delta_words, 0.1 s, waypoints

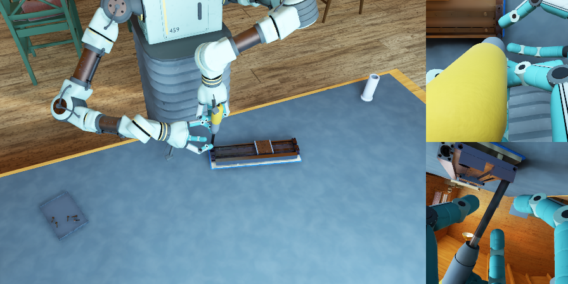R -21 913 864, 86 45 25, -19 -17 97, 44, tips 0 -30 147, 26 15 146, -26 15 146. L -3 825 870, 1 100 0, -81 1 -59, 0, tips 0 8 131, 1 -5 130, -7 1 130. Base. Camera 986, 0 73 68, 100 0 0

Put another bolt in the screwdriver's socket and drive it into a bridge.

R right 11 down 6 away 4 tipaway 0 close 1t500501500i500500500m500500500 L right 1 tipaway 0 open 8t500487490i485513483m520506483 B500500500
